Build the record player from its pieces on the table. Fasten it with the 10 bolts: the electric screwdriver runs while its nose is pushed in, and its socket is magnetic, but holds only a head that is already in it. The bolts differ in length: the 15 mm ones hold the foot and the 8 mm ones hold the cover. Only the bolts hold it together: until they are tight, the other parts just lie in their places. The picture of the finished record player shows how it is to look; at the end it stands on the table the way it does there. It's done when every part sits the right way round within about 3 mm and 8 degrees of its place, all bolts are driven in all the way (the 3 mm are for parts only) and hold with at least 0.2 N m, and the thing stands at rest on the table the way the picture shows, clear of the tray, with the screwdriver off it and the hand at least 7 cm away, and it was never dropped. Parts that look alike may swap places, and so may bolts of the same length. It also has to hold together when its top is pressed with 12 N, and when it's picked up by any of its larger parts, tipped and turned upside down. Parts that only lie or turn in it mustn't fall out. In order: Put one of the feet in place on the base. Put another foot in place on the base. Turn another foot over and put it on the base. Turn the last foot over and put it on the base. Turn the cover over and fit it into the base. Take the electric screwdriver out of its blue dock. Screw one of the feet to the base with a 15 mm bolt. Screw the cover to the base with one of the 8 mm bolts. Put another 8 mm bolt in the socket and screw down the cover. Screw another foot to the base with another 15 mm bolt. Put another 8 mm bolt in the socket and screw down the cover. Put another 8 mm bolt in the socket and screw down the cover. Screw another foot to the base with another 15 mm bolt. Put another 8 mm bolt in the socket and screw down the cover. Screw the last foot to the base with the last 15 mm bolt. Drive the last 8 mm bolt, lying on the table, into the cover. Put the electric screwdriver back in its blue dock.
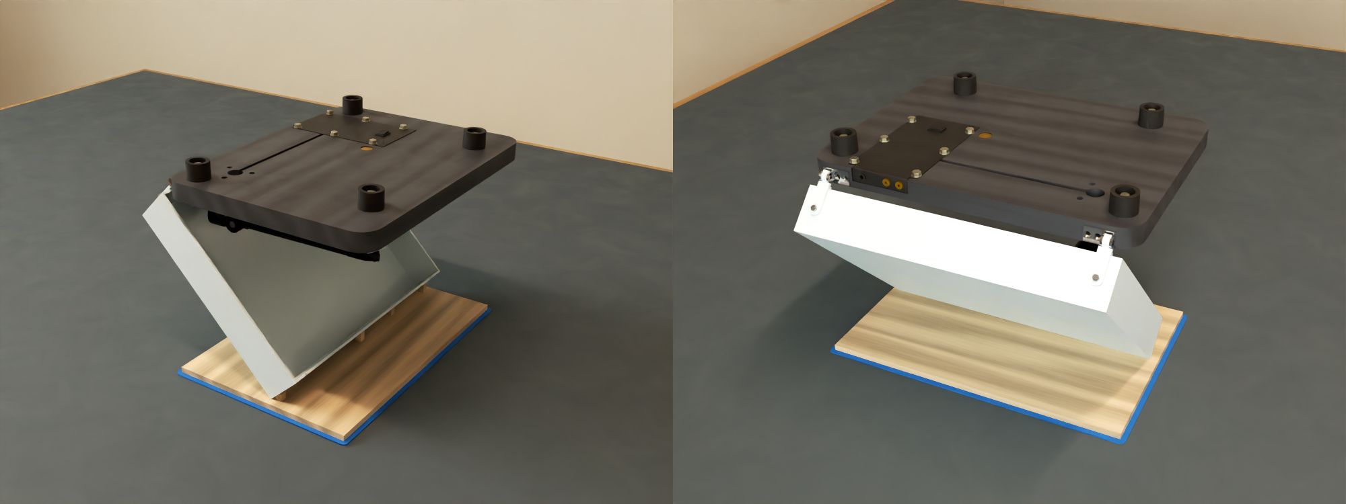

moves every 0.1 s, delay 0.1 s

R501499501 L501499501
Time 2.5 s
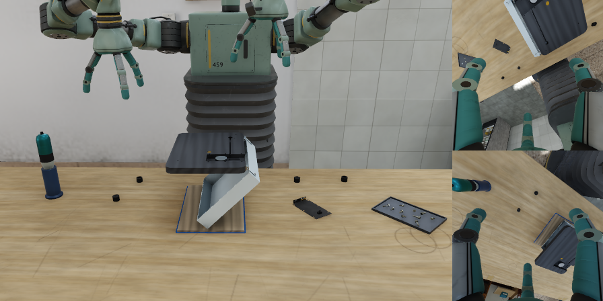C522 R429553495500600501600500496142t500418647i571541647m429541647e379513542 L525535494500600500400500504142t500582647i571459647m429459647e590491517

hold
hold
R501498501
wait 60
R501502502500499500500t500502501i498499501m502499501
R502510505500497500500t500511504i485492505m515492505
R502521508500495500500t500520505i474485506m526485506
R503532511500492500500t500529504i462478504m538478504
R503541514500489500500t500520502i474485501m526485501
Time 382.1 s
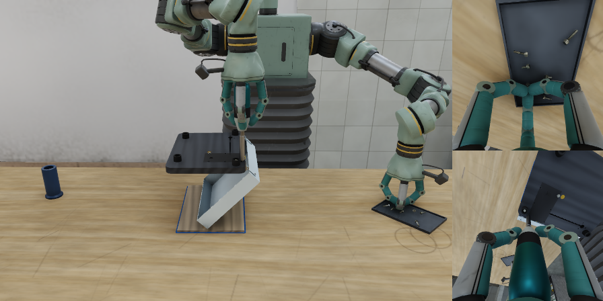C522 R509563451502600501517499599023t500481646i519512646m486508646e468508509 L613629471499600500460500409001t500509631i507495629m494497630e650567532

hold
R497499502
R497499500
R498499500
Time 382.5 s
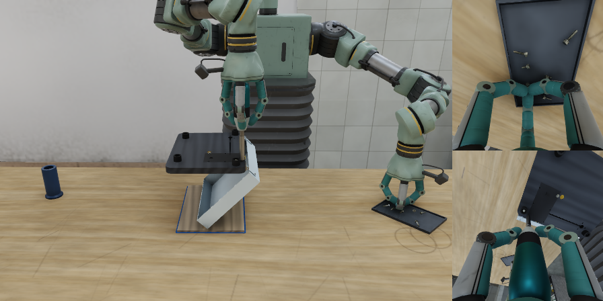C522 R509563451502600501517499599023t500481646i519512646m486508646e467508509 L613629471499600500460500409000t500509631i507495630m494497630e650567532

R499499500
R500499501m530483477 L500499501
R500499502 L500498501
L500495501
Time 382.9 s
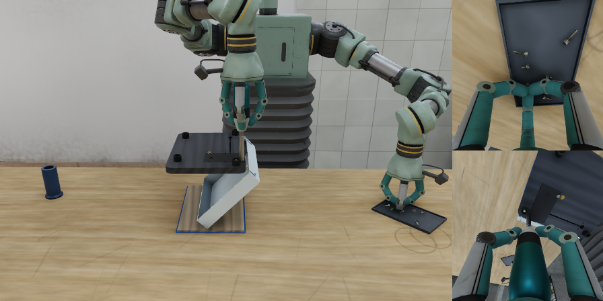C522 R509563451502600501517499599023t500481646i519512646m486508646e467509509 L613629471499600500459500409000t500509631i507495630m494497630e650567532

L500493501
L499490501t500496498i495504498
L499490501
L499490501
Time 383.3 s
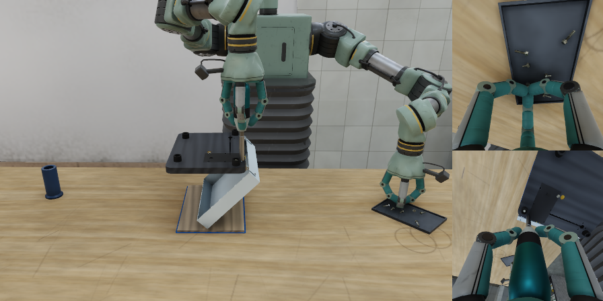C522 R509563451502600501517499599023t500481646i519512646m486508646e467508509 L613627471499600500459500409000t500509632i506495630m494497631e650566531

L500491501t500495497m505502497
Li495505497
hold
Li495505496
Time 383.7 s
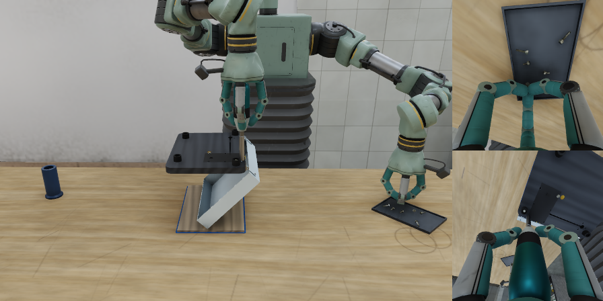C522 R509563451502600501517499599023t500481646i519512646m486508646e467508509 L613625471499600500460500409000t500509632i506495631m494497631e651565531

L499498501
hold
hold
hold
L499498501
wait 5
Li495506496
hold
hold
hold
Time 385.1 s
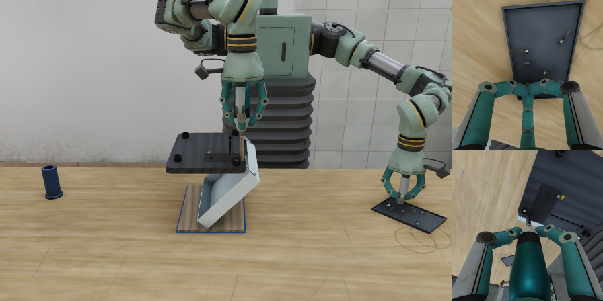C522 R509563451502600501517499599023t500481646i519512646m486508646e467508509 L613625471499600500460500409000t500509632i506495631m494497631e651565531

hold
hold
Ri468478474
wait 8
R499501502 Lt500495497
R499502502
R499504502
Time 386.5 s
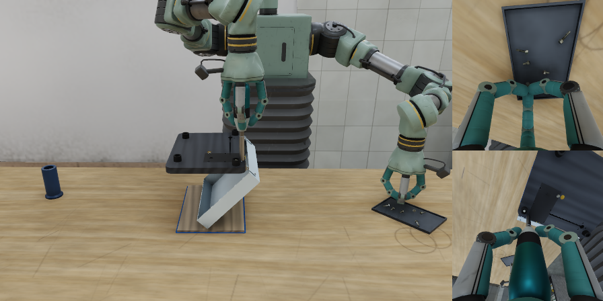C522 R509563451502600501517499599023t500481646i519511646m486508646e467509509 L613625471499600500460500409000t500509632i506495631m494497631e651565531

R499505502
R499506501i467479474 Li495507495m505503496
hold
hold
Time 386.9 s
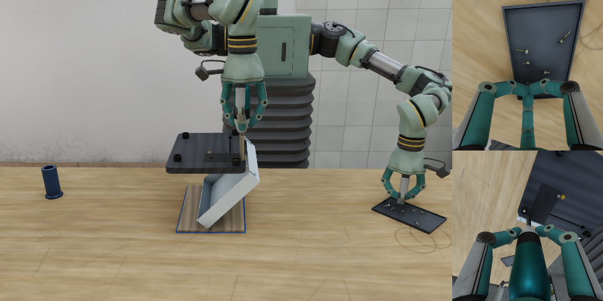C522 R509564451502600501517499599023t500481646i519511646m486508646e467509509 L613625471499600500460500409000t500509632i506496631m494497631e651565531

R498504502
hold
hold
R499504501
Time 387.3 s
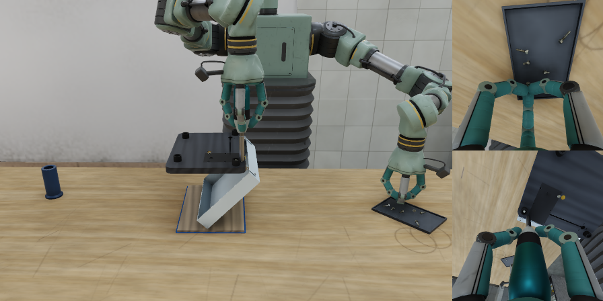C522 R509564451502600501517499599023t500481646i519511646m486508646e467509509 L613625471499600500460500409000t500510632i506496631m494498631e651565531

hold
R499505501
R499505502 Li495506496m505502497
R499506502 Lt500496498i497500500m503500499
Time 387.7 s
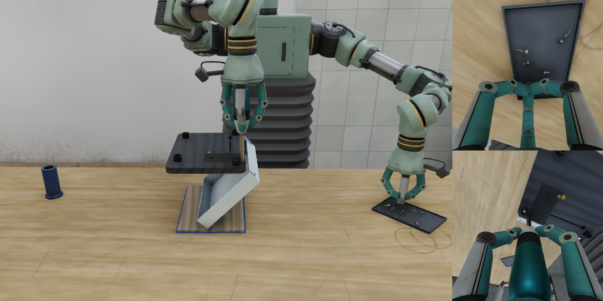C522 R509564451502600501517499599023t500481646i519512646m486508646e467509508 L613625471499600500460500409000t500509632i506498630m494498631e651565531

hold
R499506502m529483478 Li497501499
R498507502 Lt500495497i496502498m504501497
Lm505502497
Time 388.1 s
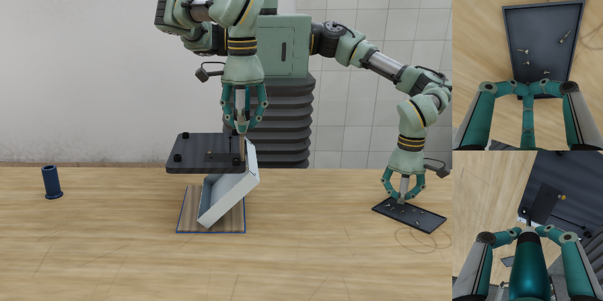C522 R509564451502600500517499599023t500481646i519511646m486508646e467509508 L613625471499600500460500409000t500509633i506497631m494497632e651565531

R499508501 Lt500494496i495503497m506502496
R499508501 Li494504497m507503496
R499509501
hold
